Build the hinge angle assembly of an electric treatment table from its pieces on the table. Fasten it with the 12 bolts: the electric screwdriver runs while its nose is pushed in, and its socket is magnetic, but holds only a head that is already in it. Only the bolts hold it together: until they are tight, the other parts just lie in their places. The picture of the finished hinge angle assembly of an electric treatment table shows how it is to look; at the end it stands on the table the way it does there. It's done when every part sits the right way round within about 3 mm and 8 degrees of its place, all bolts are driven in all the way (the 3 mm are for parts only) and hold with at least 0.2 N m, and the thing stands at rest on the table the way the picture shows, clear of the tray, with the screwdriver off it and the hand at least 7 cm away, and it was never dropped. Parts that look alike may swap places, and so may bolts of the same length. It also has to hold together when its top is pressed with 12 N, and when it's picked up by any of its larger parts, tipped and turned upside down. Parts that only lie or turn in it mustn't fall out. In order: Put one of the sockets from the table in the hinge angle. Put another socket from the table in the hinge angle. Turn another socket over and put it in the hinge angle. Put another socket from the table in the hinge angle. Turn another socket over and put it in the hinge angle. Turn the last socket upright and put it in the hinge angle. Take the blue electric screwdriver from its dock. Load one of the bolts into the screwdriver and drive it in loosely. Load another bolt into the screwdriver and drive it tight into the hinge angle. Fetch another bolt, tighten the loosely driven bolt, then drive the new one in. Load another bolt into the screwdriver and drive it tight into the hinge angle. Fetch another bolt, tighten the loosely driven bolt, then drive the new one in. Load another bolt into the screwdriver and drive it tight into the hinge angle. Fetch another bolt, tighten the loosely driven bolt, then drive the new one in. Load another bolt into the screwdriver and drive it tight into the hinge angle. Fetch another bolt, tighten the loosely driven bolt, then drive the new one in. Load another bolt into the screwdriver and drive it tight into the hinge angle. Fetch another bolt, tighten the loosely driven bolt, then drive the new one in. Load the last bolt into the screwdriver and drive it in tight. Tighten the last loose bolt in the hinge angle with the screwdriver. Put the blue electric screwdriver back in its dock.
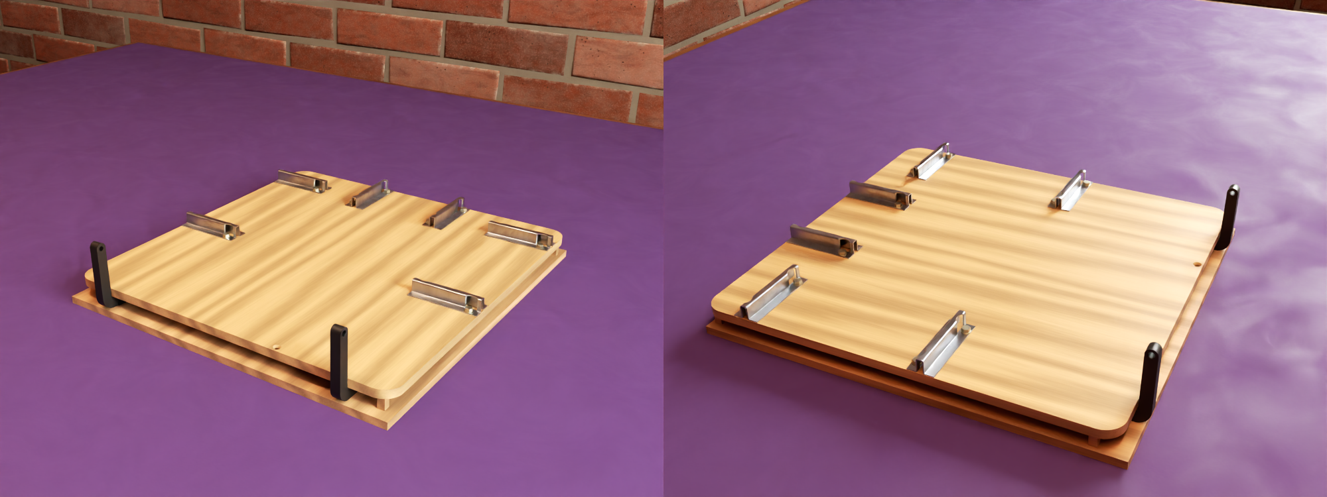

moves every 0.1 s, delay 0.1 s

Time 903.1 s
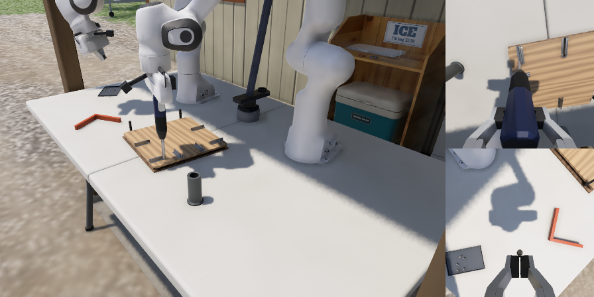C529 R370589616546588493487499401002e449482638 L452595489500600500460500592033e553484504

hold
hold
hold
hold
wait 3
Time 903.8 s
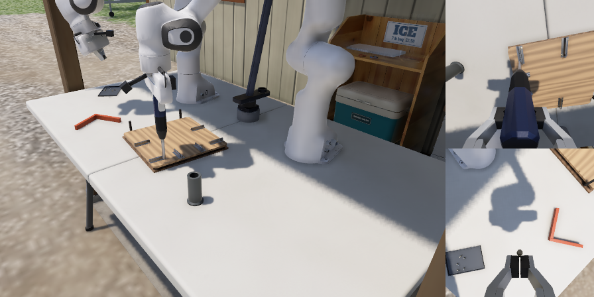C529 R370589616546588493487499401002e449482638 L452595489500600500460500592033e553484504

hold
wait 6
L500499500
L500501500
L501502500
